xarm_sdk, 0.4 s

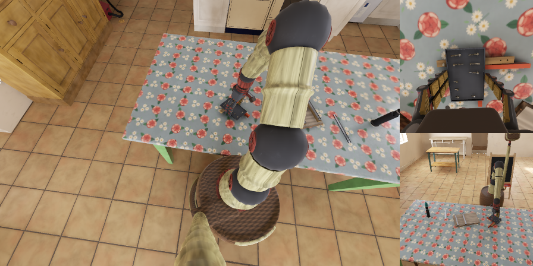R 477 -202 798, -1 5 -100, 41 -91 -5, 96. Base. Camera 34 170 1623, 38 -13 -91, -31 -95 0
arm.set_servo_cartesian([477.2, -202.5, 798.1, -177.3, -0.7, 24.1])
arm.set_gripper_position(615)
base.move(0.0, 0.0, 0.0)

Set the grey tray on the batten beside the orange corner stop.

arm.set_servo_cartesian([477.0, -202.1, 797.5, -177.8, -0.5, 24.1])
arm.set_gripper_position(707)
